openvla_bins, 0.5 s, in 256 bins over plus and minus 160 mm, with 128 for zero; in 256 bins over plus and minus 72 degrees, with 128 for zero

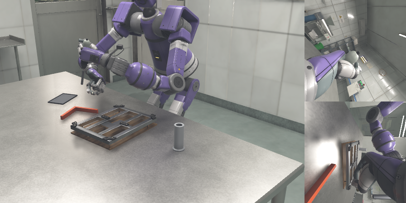R -292 -32 1608, -30 81 -51, 93 12 -35, 0, tips 17 40 106, 19 53 108, 6 43 70, -10 41 63. L -322 -268 1512, -50 -59 63, 82 -10 56, 0, tips 35 -65 102, 20 -39 66, 5 -38 66, -10 -35 60. Base. Camera 636, -1 -94 -35

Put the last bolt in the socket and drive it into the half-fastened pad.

128 128 128 128 128 128 1 128 128 128 128 128 128 128 128 128 128 128 128 123 120 142 128 129 129 0 128 128 128 128 128 128 128 128 128 128 128 128 128 128 128
